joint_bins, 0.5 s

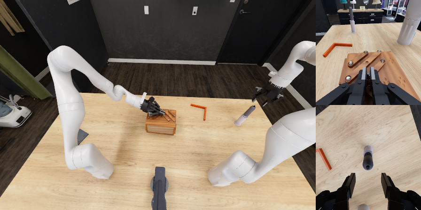R joints -47 24 -18 85 8 73 -2, 439 -593 1030, 0 0 -100, -50 -87 0, 50. L joints -17 52 -33 117 -67 47 154, 399 10 922, -16 -91 -37, -98 17 1, 6. Camera -83 4 1581, 64 4 -77, 6 -100 0

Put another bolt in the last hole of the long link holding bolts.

128 128 128 128 128 128 128 149 128 128 128 128 128 128 128 31
